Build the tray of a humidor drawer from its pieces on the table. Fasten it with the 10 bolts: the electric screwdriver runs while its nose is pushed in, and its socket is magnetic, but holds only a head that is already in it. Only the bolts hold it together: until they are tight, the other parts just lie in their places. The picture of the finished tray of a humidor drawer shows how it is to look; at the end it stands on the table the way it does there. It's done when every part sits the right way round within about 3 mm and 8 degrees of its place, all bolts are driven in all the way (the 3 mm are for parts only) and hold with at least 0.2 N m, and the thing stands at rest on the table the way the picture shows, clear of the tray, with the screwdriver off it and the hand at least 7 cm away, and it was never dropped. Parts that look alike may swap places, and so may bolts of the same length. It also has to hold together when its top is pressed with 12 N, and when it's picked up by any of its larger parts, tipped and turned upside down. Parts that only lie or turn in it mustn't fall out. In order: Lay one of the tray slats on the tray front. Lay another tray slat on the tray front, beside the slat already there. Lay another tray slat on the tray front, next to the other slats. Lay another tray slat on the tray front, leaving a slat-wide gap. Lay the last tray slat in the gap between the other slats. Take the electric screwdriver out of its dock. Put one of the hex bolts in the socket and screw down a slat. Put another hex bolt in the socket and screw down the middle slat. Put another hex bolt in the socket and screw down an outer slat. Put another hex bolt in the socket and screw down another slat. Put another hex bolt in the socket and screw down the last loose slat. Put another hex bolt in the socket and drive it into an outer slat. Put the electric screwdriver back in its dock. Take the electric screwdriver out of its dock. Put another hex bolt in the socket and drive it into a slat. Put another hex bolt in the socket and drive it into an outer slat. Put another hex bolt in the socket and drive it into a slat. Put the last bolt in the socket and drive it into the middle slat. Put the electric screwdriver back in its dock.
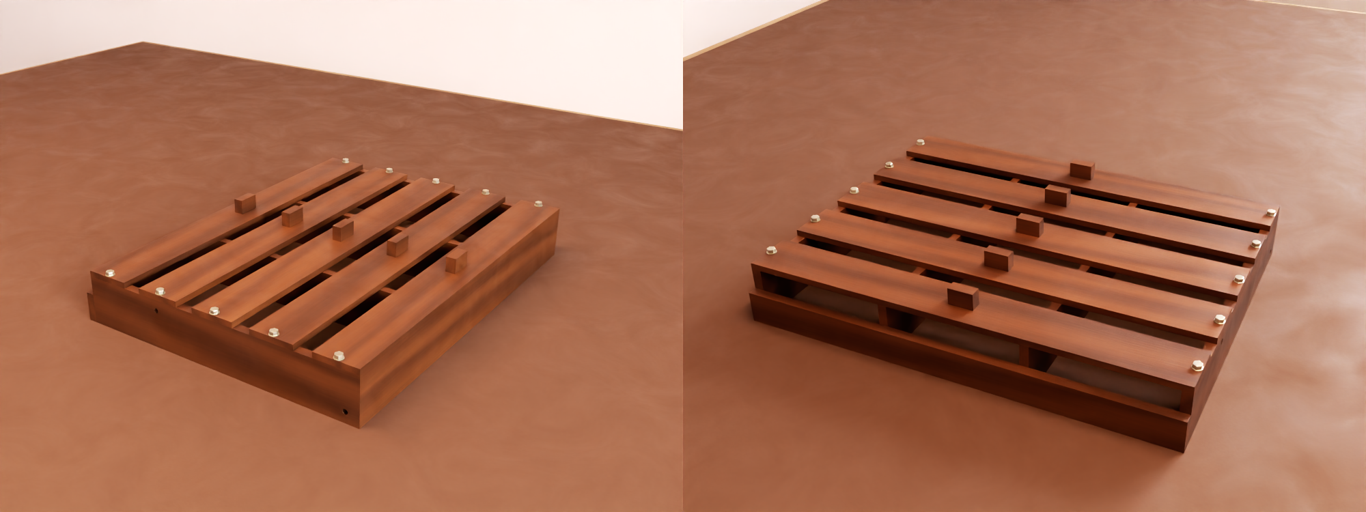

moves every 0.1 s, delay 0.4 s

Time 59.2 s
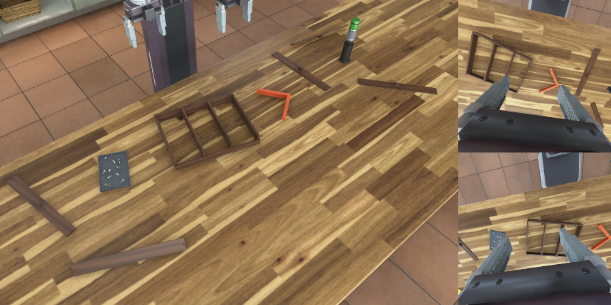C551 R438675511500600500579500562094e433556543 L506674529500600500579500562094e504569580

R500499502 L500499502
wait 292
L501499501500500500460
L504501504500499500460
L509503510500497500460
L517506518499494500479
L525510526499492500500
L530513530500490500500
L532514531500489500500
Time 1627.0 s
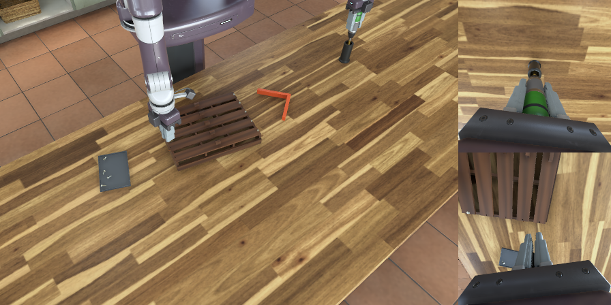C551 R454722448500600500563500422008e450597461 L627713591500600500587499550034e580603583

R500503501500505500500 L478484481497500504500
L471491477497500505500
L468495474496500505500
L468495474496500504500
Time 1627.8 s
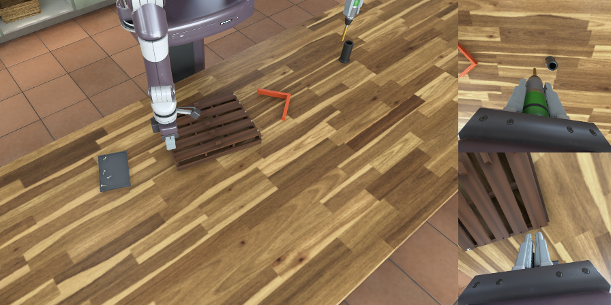C551 R455732449500600500527500404008e452606457 L615693580494600495587507549034e569587578

L466497473496501505500
L465497473496501505500
L465496473496500505500
L466497474496500505500
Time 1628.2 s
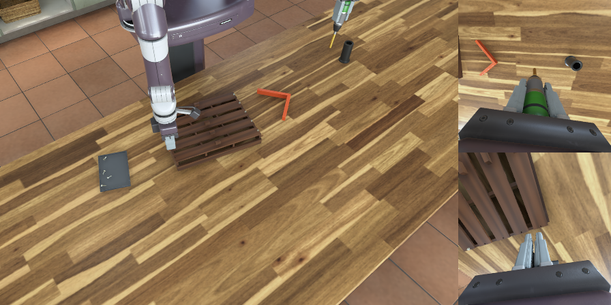C551 R455732449500600500527500404008e452606457 L602692568488599490586515548034e564582573

L467498473495500505500
L468499472495500505500
L468500471496500505500
L467499470496501505500
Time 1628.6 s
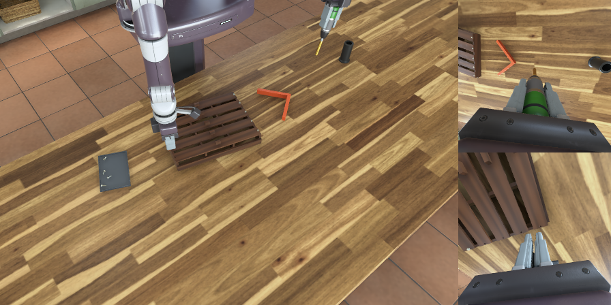C551 R455732449500600500527500404008e452606457 L588692556482597485585523547034e559579568

L467498471496501505500
L467497473496500504500
L468497474495500504500
L468498474495500505500
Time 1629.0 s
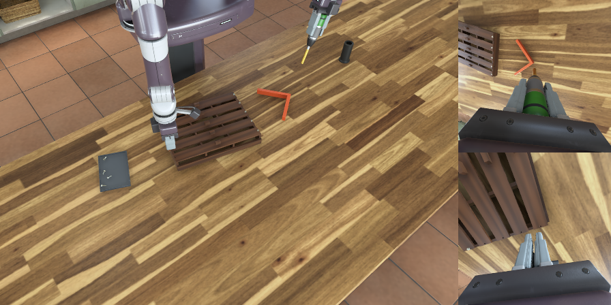C551 R455732449500600500527500404008e452606457 L576692545476595480584531545034e555578563

L467499474496500505500
L467500475496500505500
L468499475495500505500
L468498475495500505500
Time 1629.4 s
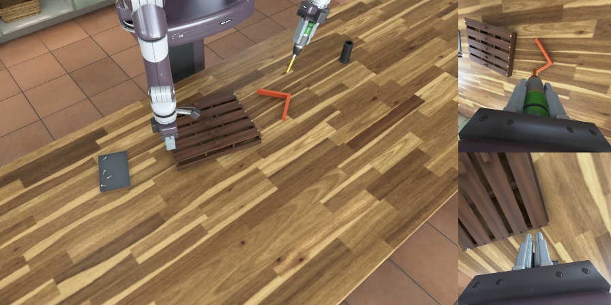C551 R455732449500600500527500404008e452606457 L561692531469592475582539543034e551577557

L467498474496501505500e492503483
Re498501504 L466499473496500505500
L467499473495500505500
L468498474495500505500
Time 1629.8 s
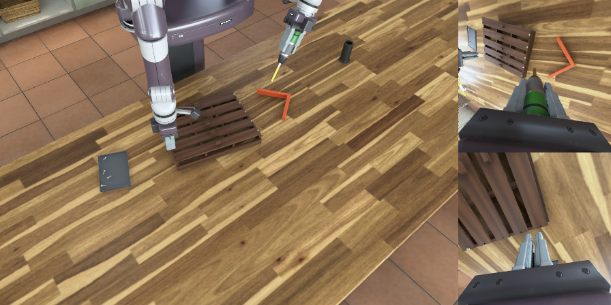C551 R455732449500600500527500404008e452606457 L548693519463588470579546540034e547578551

L469497474495500505500
L468499473496500505500
L467500473496500505500
L467500473495500504500
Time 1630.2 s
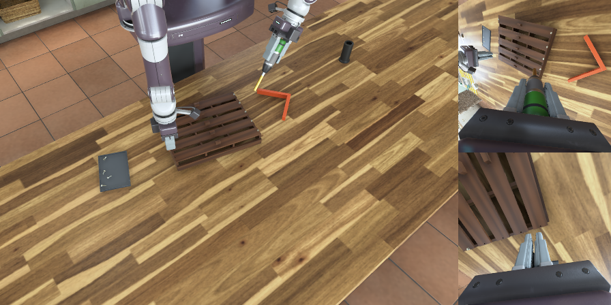C551 R455732449500600500527500404008e452606457 L534693507457584466576554537034e542579543

L467500473495500504500
L467500473496501505500
L468499473496501505500
L473498476496500504500
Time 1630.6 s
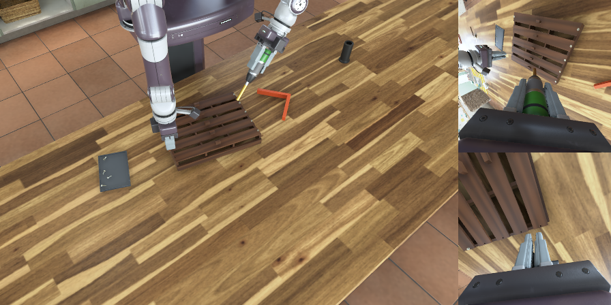C551 R454732449500600500527500404008e452606457 L520693495452579462572561534034e536582536

L481497483497500503500
L488498491498500502500e495504491
Re498501504 L494499497
L498499500499500501500
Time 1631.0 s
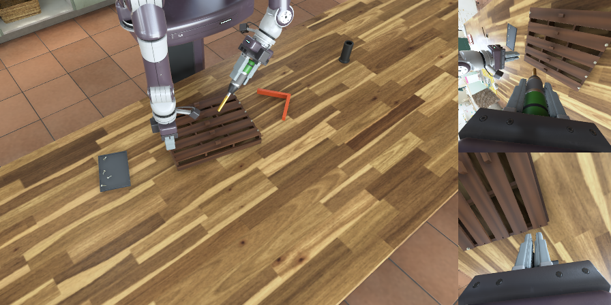C551 R454732449500600500527500404008e452606457 L506694483447574458568567530034e529587529

hold
hold
hold
L500498501
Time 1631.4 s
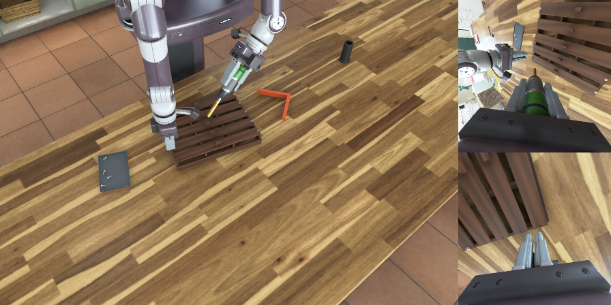C551 R454732448500600500527500404008e452606457 L500694477445571456567569528034e526588526

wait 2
B499497500
B496488500
B491475501
B487463501
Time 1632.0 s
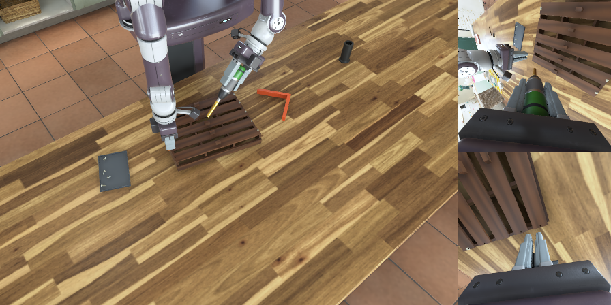C551 R454732449500600500527500404008e452606457 L500694477445570456566570528034e526588526

B484453501
B482446501
B480443501
B479442501
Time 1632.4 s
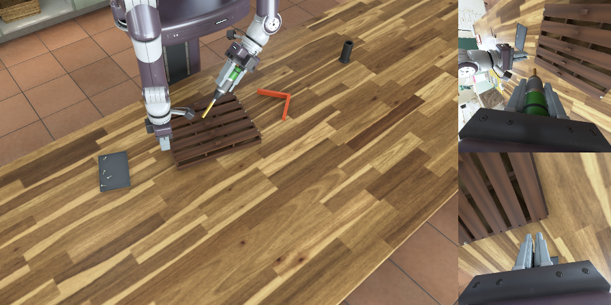C551 R448732447499600500527500404008e447606456 L494694476444570455566570528034e521588525

B481445501
B483451501
B486460501
B490471501
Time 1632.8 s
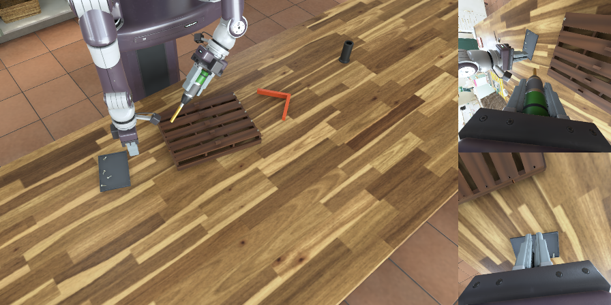C551 R423732442500600500527500404008e424606451 L469694471445570456566570528034e498588520

B495485500
hold
hold
hold
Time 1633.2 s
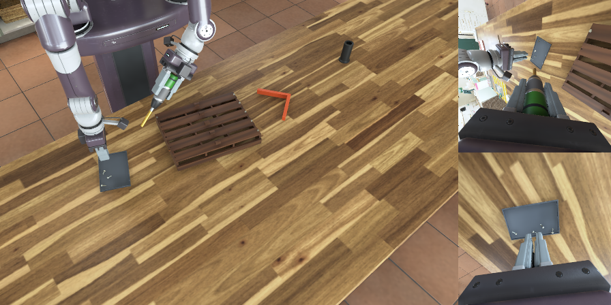C551 R402733437500600500528500404008e402606446 L448694466445571455566569529034e476588516

hold
hold
hold
hold
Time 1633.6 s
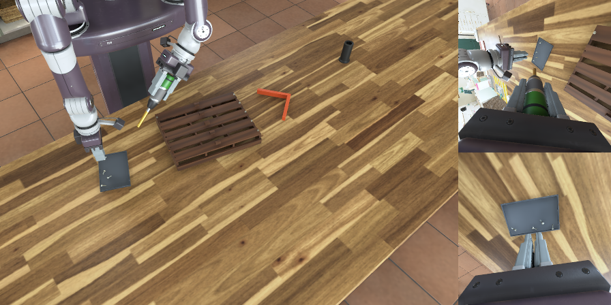C551 R401732437500600500528500404008e399606445 L447694466445570455566570528034e472588515

hold
hold
hold
hold
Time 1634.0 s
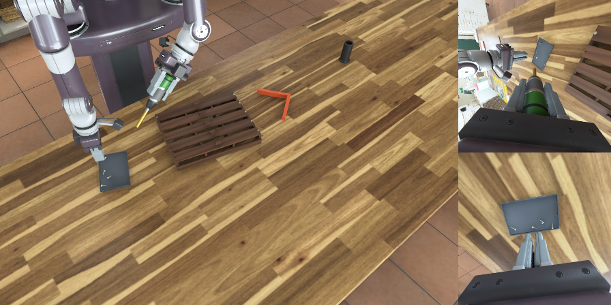C551 R401732437500600500528500404008e398606445 L446694466445571455566569528034e472588515

hold
hold
hold
hold
hold
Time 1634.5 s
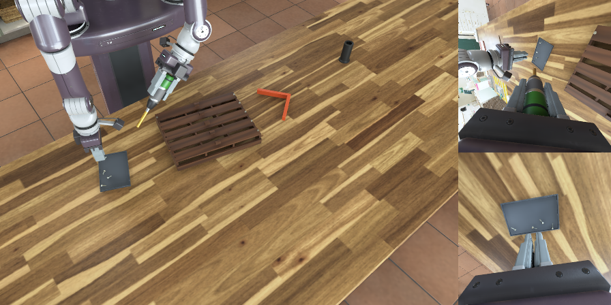C551 R401732437500600500528500404008e398606445 L446694466445570455566570528034e472588515

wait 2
R500497501500497500500 L499502501
R500495501500492500500 L498507501
R499490500500484500500 L496514500500501500500
R498486499500477500500 L495520499499502500500
R498483499500473500500 L495518499
R498482499500471500500 L496512501
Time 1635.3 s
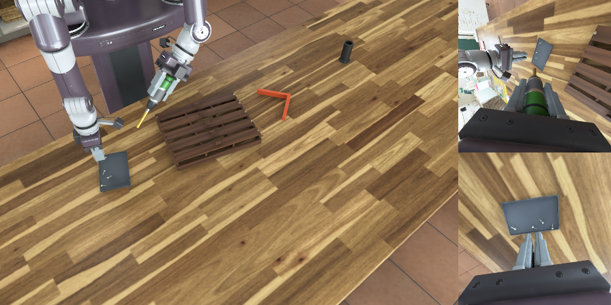C551 R401732437500600500531500405008e398605446 L446695466445570455566570528034e472589515

R498482500500471500500 L498505502
R499483499500473500500
R500486499500479500500
R500491500500486500500
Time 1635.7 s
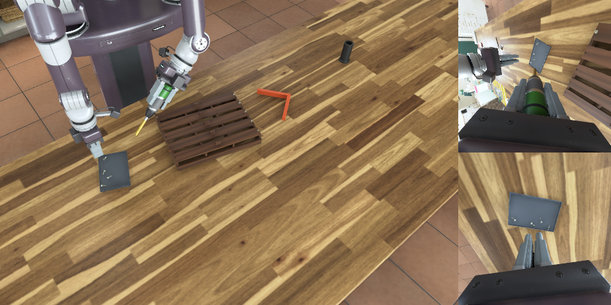C551 R400726436500600500562500421008e397600447 L444703465444570456566570527034e472596510

R500495500500492500500
hold
L500498501500501500500
hold
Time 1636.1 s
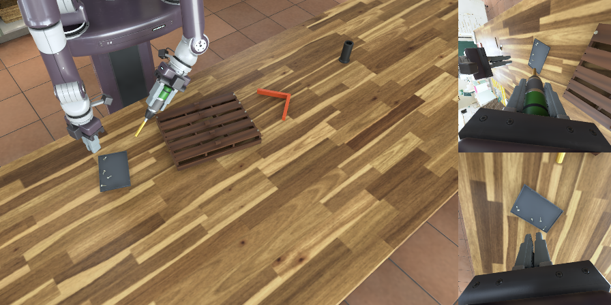C551 R400720435500600499585499448008e396594450 L444704465444570456566570527034e471597509

L500499501500500500500
hold
hold
hold
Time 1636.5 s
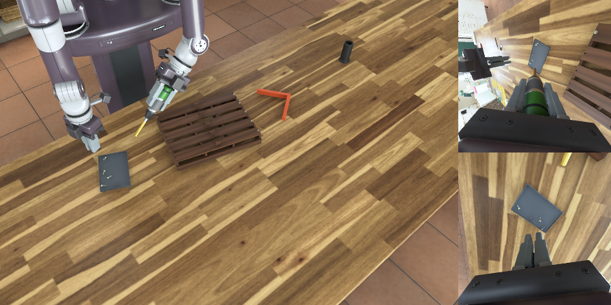C551 R400719435500600500588500452008e395594451 L444704465444570457567570526034e471597509

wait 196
R500500502500498500500
R500502502500492500500
R501504501500483500500
R502508501500470500500
R503511500500458500500
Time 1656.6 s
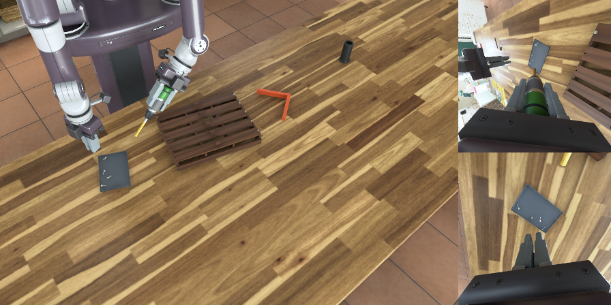C551 R400719435500600500588500452008e395594451 L444704465444571457567569527034e471597509

R504513500500452500500
R504514501500449500500
R503513501499449500500
R504513501499448500500
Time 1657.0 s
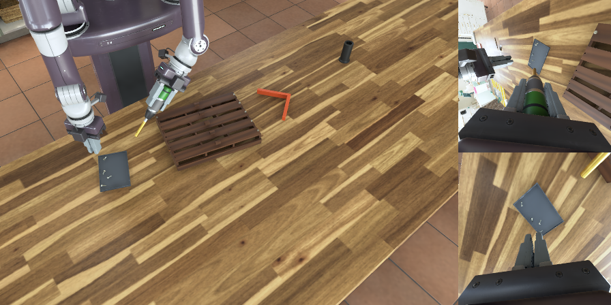C551 R400722435500600500599500485008e396596450 L444704465444571457567569527034e471597509

R504514501500448500500
R504515500500449500500
R503515500500449500500
R503515500500449500500
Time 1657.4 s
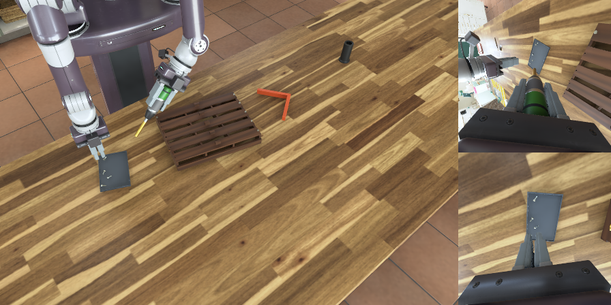C551 R402729435500600500582500557008e398602447 L444704465444571457567569527034e471597509

R504515500500450500500
R504515500500450500500
R504514500500452500500
R504512499499456499500
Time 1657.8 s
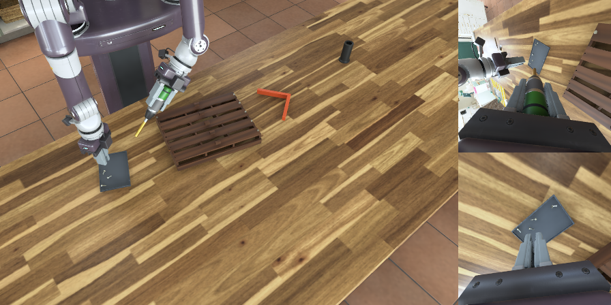C551 R404736435500600500518500598008e401608444 L444704465444571457567569527034e471597509

R503509500499467499500
R502505500499479500500
R501502501500490500500
hold
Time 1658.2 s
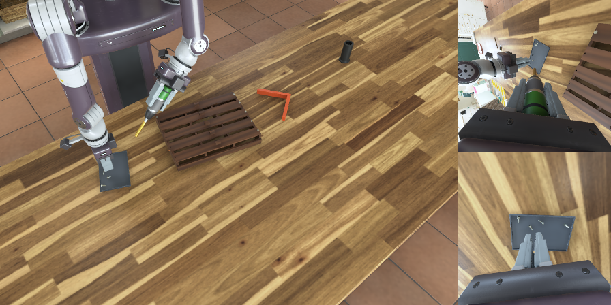C551 R405743435499600500447499585008e402615443 L444704465444571457567569527034e471597509

R500499501
hold
hold
hold
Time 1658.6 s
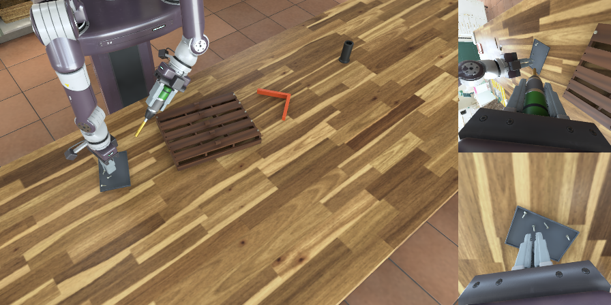C551 R406745435500600500425500566008e403618443 L444704465444571456567569527034e471597509

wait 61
R500502501499501500500
R500506501499502500500
R500510502500503500500
R499514502500503500500
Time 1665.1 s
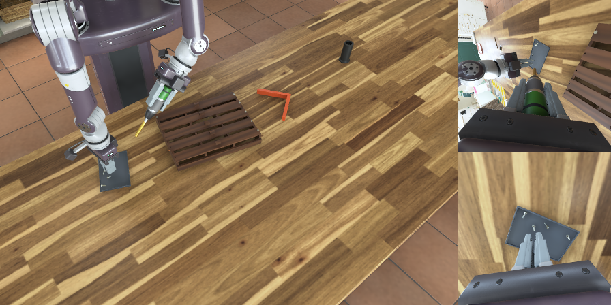C551 R406745435500600500426500567008e403618443 L444704465444571457567569527034e471597509

R499513501500502500500
R500508501
R500504501499501500500
R500502502
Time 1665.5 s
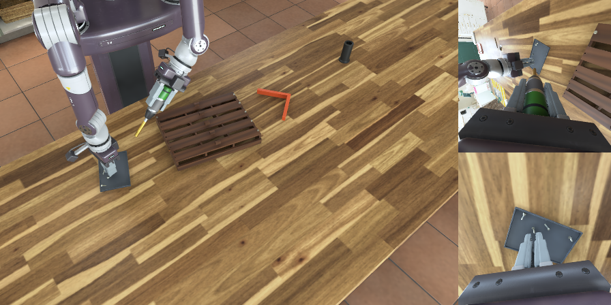C551 R406749435500600500428500569008e403621443 L444704465444571456567569527034e471597509

hold
R500499501500500500503
R500499501500500500503
R499500501500500500495
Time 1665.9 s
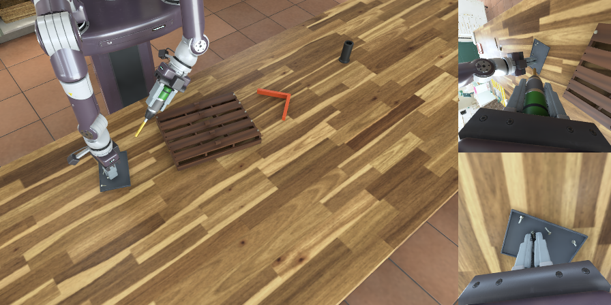C551 R406753435500600499429500571008e403626444 L444704465444571457567569527034e471597509

R499500500
hold
R499499501
hold
